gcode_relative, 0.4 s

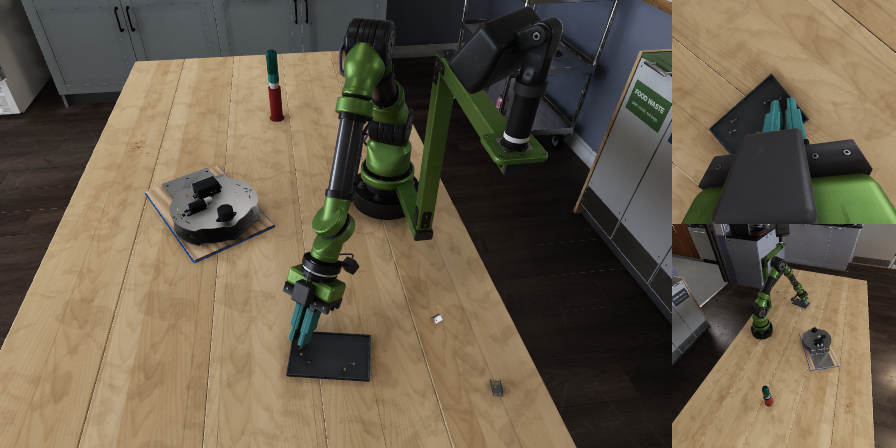R 248 427 41, 33 37 -87, 75 -66 0, 10. Camera 250 957 765, -10 -75 -65, -99 13 0

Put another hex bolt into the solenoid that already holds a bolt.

G91 G1 X-0.2 Y-1.3 Z-5.1 A3.0 B-3.0 C-0.4 S13.1
